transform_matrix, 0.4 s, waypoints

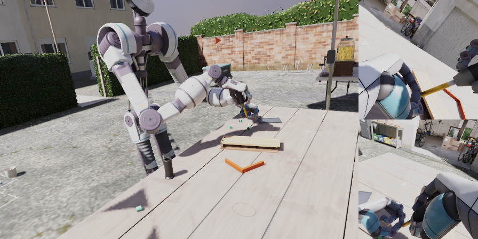R 559 214 984, 1 37 -93, 98 17 8, 25, tips 22 35 153, 33 79 153, 8 82 153. L 573 259 869, 11 -92 -37, -99 -13 2, 0, tips 24 -53 132, 28 -67 136, 9 -55 80. Base. Camera 1133 -1066 1352, -61 73 -31, 78 61 -11
right matrix: -0.184 0.983 0.013 0.559 0.915 0.167 0.368 0.214 0.359 0.080 -0.930 0.984; gripper: 0.025; thumb: 0.022 0.035 0.153; index: 0.033 0.079 0.153; middle: 0.008 0.082 0.153
left matrix: 0.062 -0.992 0.111 0.573 -0.364 -0.126 -0.923 0.259 0.929 0.017 -0.369 0.869; gripper: 0.000; thumb: 0.024 -0.053 0.132; index: 0.028 -0.067 0.136; middle: 0.009 -0.055 0.080
base: 0.000 0.000 0.000

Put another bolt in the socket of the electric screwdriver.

right matrix: -0.185 0.983 0.017 0.559 0.915 0.166 0.369 0.214 0.360 0.083 -0.929 0.985; gripper: 0.010; thumb: 0.024 0.062 0.144; index: 0.032 0.069 0.150; middle: 0.008 0.070 0.148
left matrix: 0.061 -0.992 0.111 0.572 -0.365 -0.126 -0.923 0.262 0.929 0.016 -0.370 0.862; thumb: 0.025 -0.053 0.132; index: 0.028 -0.065 0.135; middle: 0.009 -0.055 0.084
